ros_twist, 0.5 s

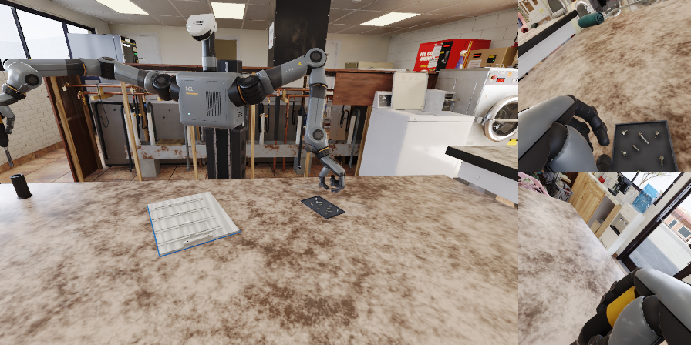R 558 -601 1032, 6 -4 -100, 77 -64 7, 27, tips 17 27 123, 26 70 125, 6 70 124, -14 42 56. L 261 589 825, 15 -10 -98, -26 -96 5, 2, tips 17 -33 108, 25 -59 109, 6 -44 75, -13 -41 66. Base. Camera 1150 526 1245, -90 -23 -38, -26 97 2

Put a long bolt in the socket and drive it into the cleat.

right_twist: {linear: {x: 0.000, y: 0.000, z: 0.000}, angular: {x: 0.00, y: 0.00, z: 0.00}}
right_gripper: {position: 0.012}
right_thumb: {thumb_x: 0.000, thumb_y: 0.000, thumb_z: 0.000}
right_index: {index_x: 0.000, index_y: 0.000, index_z: 0.000}
right_middle: {middle_x: 0.000, middle_y: 0.000, middle_z: 0.000}
right_ring: {ring_x: 0.000, ring_y: 0.000, ring_z: 0.000}
left_twist: {linear: {x: -0.024, y: -0.050, z: -0.073}, angular: {x: 0.05, y: 0.16, z: 0.10}}
left_gripper: {position: 0.002}
left_thumb: {thumb_x: 0.000, thumb_y: 0.000, thumb_z: 0.000}
left_index: {index_x: 0.000, index_y: 0.000, index_z: 0.000}
left_middle: {middle_x: 0.000, middle_y: 0.000, middle_z: 0.000}
left_ring: {ring_x: 0.000, ring_y: 0.000, ring_z: 0.000}
cmd_vel: {linear: {x: 0.000, y: 0.000}, angular: {z: 0.000}}
